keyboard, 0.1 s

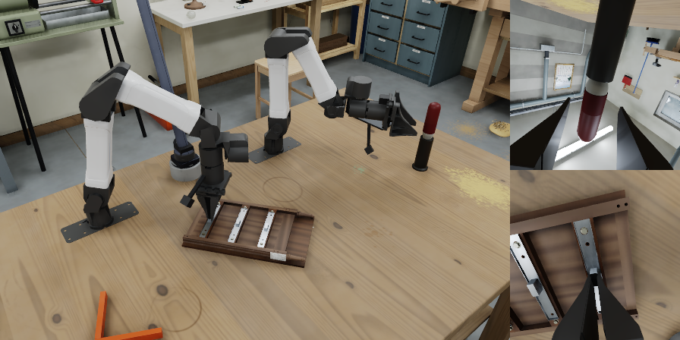R -130 741 848, 0 100 0, -97 0 25, 7. L 464 647 1126, 97 3 -25, 25 0 97, 60. Camera 782, -1 58 82, 100 2 0

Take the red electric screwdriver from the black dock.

R> x4 L> d8 r1 s2 x7
